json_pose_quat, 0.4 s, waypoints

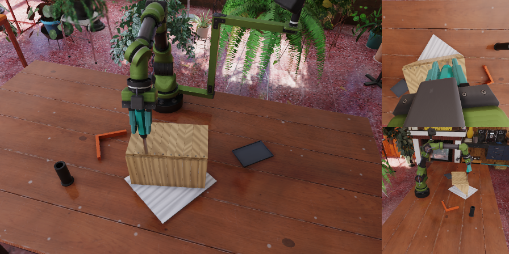R 493 97 306, 33 7 -94, 20 -98 -1, 32. Camera 1028 377 887, -70 -17 -70, -25 97 2
{"arm": {"position": [0.493, 0.097, 0.306], "rotation": [0.021, -0.980, -0.099, -0.173], "gripper": 0.032}}

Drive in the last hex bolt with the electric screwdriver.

{"arm": {"position": [0.494, 0.097, 0.302], "rotation": [0.021, -0.980, -0.100, -0.174], "gripper": 0.000}}
